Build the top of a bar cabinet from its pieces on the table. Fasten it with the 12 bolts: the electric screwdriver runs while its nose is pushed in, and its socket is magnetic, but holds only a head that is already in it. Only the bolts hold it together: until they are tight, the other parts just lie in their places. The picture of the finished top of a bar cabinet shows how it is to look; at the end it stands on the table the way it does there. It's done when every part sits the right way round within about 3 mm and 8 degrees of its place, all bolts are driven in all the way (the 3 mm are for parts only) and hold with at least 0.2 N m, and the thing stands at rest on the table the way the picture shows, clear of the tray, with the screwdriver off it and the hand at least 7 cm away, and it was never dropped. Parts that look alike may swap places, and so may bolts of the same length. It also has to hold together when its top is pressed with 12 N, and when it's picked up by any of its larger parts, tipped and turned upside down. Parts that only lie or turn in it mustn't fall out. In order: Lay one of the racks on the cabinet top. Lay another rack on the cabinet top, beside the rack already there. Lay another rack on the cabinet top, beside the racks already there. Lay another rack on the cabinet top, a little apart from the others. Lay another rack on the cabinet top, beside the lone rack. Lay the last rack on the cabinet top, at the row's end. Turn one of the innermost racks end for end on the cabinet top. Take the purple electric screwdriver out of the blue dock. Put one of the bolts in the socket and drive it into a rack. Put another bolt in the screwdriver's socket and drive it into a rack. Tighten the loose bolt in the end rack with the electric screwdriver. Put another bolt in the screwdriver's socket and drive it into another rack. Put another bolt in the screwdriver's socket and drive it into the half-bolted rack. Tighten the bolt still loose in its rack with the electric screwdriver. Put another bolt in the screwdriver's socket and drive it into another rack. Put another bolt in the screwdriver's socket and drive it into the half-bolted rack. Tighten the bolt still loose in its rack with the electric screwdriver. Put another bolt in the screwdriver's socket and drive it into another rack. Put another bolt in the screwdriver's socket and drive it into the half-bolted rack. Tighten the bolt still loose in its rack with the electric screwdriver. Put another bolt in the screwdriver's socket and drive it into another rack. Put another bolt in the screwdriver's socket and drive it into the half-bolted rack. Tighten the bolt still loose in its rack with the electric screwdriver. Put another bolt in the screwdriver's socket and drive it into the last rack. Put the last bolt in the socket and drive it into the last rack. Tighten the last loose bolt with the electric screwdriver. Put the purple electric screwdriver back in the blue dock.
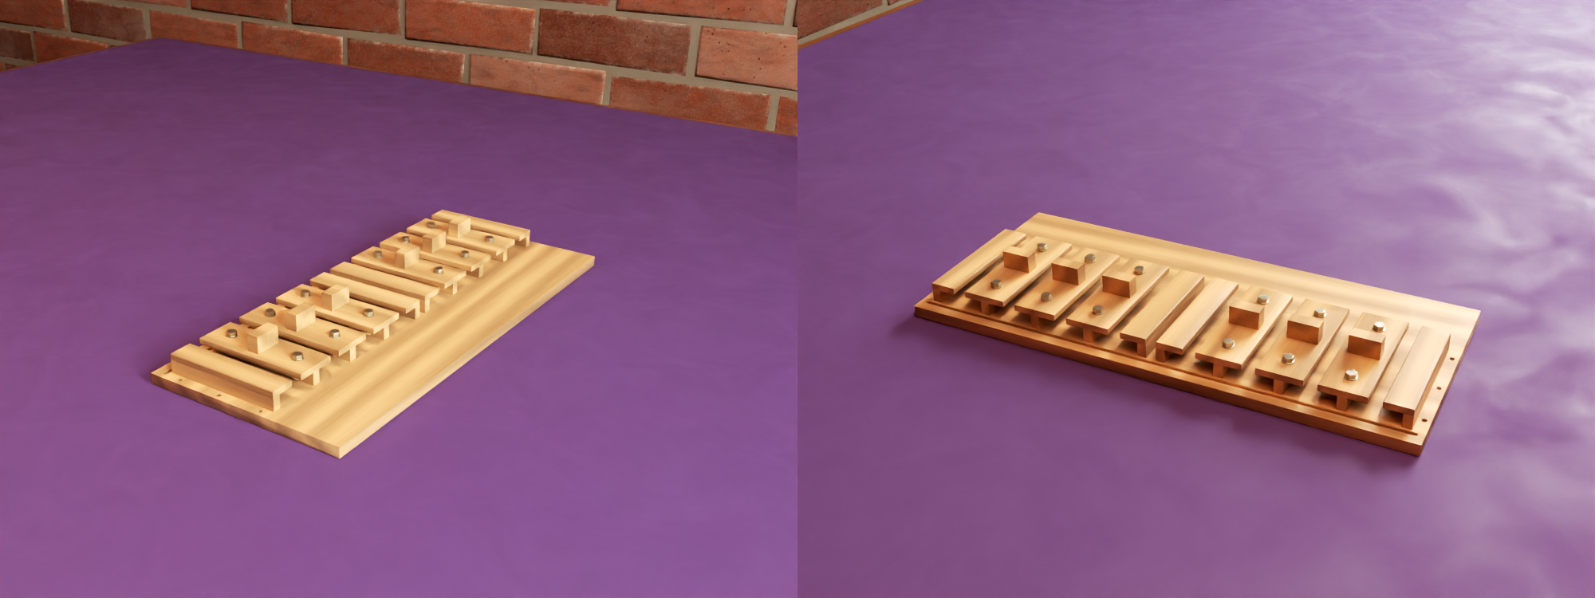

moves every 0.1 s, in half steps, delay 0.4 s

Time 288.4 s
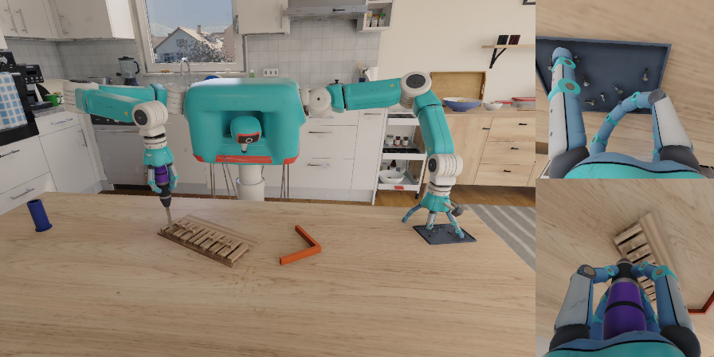C524 R420591448500600501595500470029t500480623i520500622m500522622r478500622e356529481 L627632448500600500440500420000t500505611i585500617m500494611r423500621e622532504

R499500502500498500500t498520489i478503488m491468479r532503479 L499492502i499500501r498500499
R499498502500496500500t498520489i478503488m491468479r532503479 L499484502r498500499
R495496503499494498500t498520489i478503488m491468479r532503479 L498474501
R490494505498492493500t498520489i478503488m491468479r532503479 L496464501499504502500
R479496508494494484500t498520489i478504488m491468479r533503479 L483462501499514504500i501500499
R465498513491496474500t498520489i478504488m491468479r533503479 L463466504500524508500r499500499
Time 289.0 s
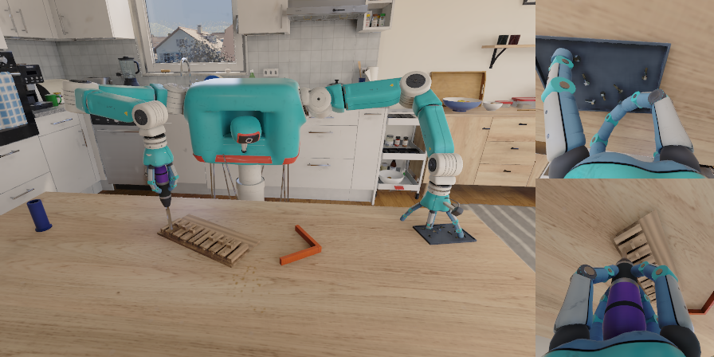C524 R420591448500600501596500471029t500480623i520500622m500522622r478500622e356529481 L627631448500600500440500420000t500505611i584500617m500494611r418500618e622532504

R458502515490498470500t498520489i478504488m491468479r532503479 L440474505500538515500
R458504515490500470500t498520489i478504488m491468479r533503479 L423482507499550518500
R458506515491500468500t498520489i478504488m491468479r533503479 L417486507496558520500
R458510515491500468500t498520489i478504488m491468479r533503479 L415486506494560521500i499500500
R460512515490500470500t498520489i478504488m491468479r532503479 L413484506493558523500
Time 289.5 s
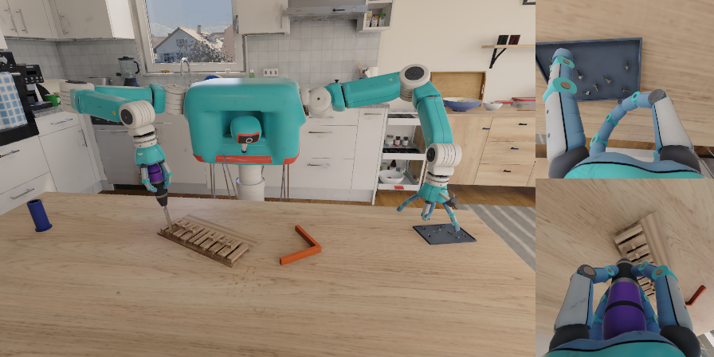C524 R414591450514599497596486475029t500480623i520500622m500522622r478500622e348530489 L621624448496600500430497429000t500505611i584500617m500494611r417500618e621526506

R463514514490500470500t498520489i478504488m491468479r532503479 L410486507491558524500
R469512512491500474500t498520489i478504488m491468479r532503479 L413486506487558523500
R477510508493500481500t498520489i478504488m491468479r532503479 L413486506485558523500i501500500
R489504503497500489500t498520489i478504488m491468479r532503479 L413486506483556522500
Rt498520489i478504488m491468479r533503479 L410488507483554524500
